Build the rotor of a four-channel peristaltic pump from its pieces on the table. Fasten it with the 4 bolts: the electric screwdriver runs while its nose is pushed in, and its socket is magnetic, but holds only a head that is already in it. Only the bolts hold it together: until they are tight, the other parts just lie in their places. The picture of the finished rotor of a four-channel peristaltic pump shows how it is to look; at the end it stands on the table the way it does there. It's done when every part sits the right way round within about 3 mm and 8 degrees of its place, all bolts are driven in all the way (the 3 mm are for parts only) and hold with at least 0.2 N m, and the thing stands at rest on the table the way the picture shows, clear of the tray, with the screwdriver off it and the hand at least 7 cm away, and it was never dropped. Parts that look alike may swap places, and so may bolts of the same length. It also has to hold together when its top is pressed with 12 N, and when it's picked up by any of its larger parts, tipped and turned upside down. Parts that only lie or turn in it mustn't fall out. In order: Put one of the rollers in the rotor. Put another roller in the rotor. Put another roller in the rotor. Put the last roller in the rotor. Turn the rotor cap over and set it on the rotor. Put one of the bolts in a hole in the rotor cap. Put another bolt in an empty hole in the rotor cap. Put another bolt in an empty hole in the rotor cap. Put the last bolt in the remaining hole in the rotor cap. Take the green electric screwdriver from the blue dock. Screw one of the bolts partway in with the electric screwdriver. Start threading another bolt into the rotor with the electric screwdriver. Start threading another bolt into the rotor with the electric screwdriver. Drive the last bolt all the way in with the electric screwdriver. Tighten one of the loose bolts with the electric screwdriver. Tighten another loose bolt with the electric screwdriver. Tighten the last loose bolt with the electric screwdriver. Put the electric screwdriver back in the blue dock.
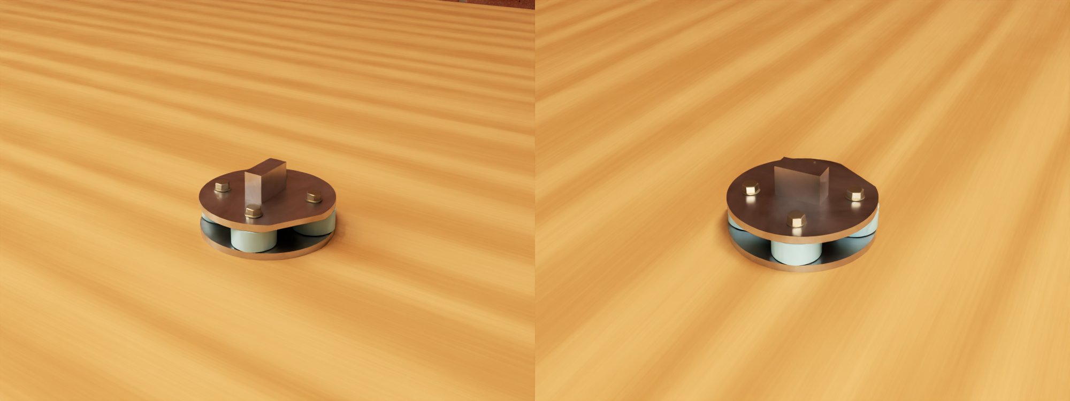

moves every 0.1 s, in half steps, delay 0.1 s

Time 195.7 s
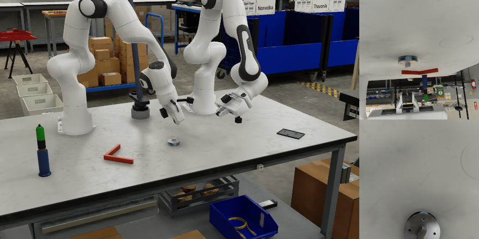C520 R497666689531594511534500406006e413535709 L549659704425553462542494409007e552531777

R458562484501518503500 L605524516509506470500
R475550488501512503500 L605522516509506470500
R487538494 L607520517510506468500
R496524499500502500500 L605520516510506468500
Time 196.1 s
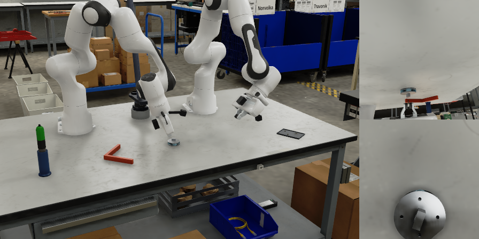C520 R490678686530595508524500403006e418540701 L571664708437571469535491407007e556532777

R500510500 L606520514510506468500
L608520515510506468500
L610518516510506468500
L610518516510508471500
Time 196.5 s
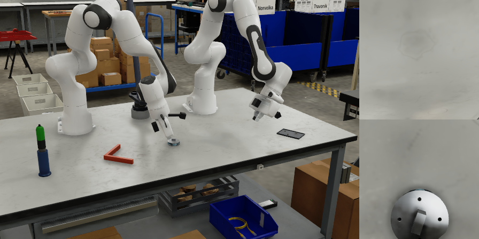C520 R490680686530595508523500403006e420543698 L594668712453585477529490405007e560534775

L608518515510508471500
L608518515511508469500
L608518515511508469500
L605520516511508469500
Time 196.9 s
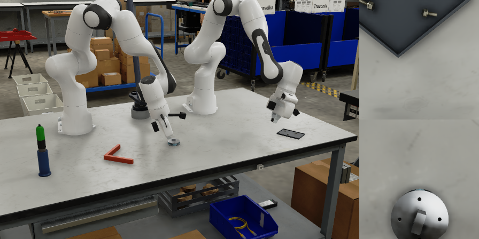C520 R490680686530595508523500403006e420543698 L617671715471595487521493402007e565538772

L601522515513508470500e515528467
L586524512512508472500
L567530509510506478500
L546532507507504483500
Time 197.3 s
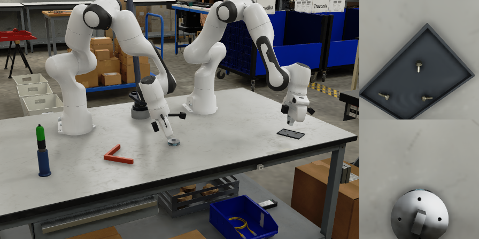C520 R490680686530595508523500403006e420543698 L637676719489599497514498401007e569544766

L523530501
L508520498
hold
hold
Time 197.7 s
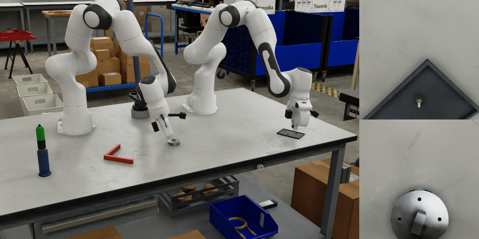C520 R490680686530595508523500403006e420543698 L641681719495600499513500401007e572549762

hold
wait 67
R500502500 L500506500
R498506499499500502500 L498518499
R498510499 L498526499
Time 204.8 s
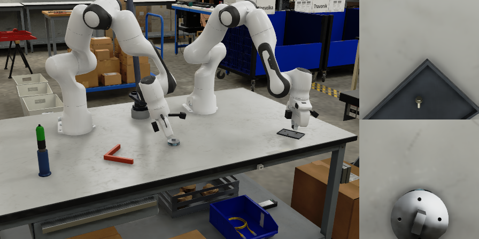C520 R490680686530595508523500403006e420543698 L641681719495600499513500401007e572549761

R500508500 L500526500
R500506500 L502520501
R501504498 L503516502
R500504500 L503510499
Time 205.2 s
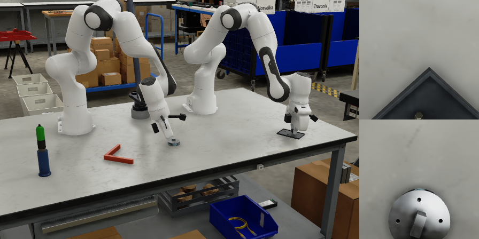C520 R490682686530595507523500403006e421544698 L641686719495600499513500401007e574552760

L500506500
R500502500 L498502499500500500493
hold
R500502500
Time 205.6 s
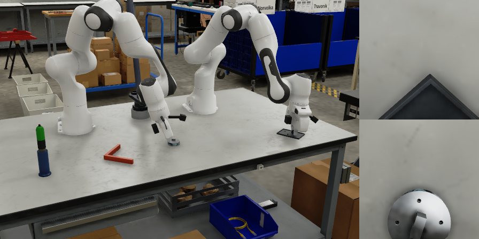C520 R490683686530595507523500403006e421544697 L641688719495600499513500401007e575553759

R502502501
R500504500
R500504500
R500504500
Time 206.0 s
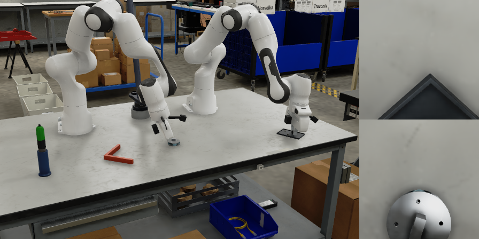C520 R490683686530595507523500403006e422545697 L641688719495600499513500401002e575553759

hold
hold
hold
hold
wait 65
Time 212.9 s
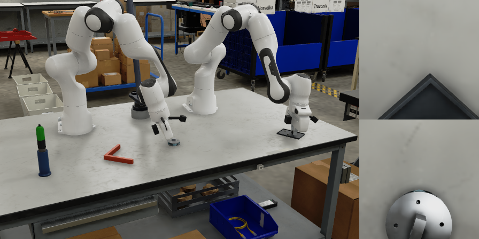C520 R490684686530595507523500403006e422545696 L641688719495600499513500401002e575553759

R500500500498498499514 L500498500
R500500500498498499505 L498480499
R500500500500500500500 L492460497500498500500
L474450492501490503500
R500496500 L452456492502482508500
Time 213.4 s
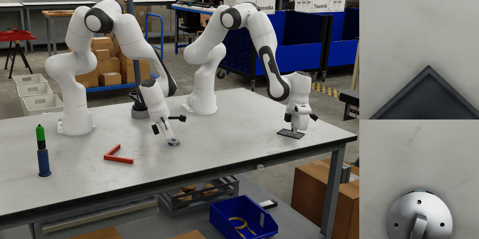C520 R490684686530595507524499403011e422545696 L641683719495600499514500401002e573550761

R500482500 L442464490502474511500e463470511
R502462501 L440472489503470514500
R509438504500504500500 L442482490504468515500
R517420507500506500505 L448486491506466516500
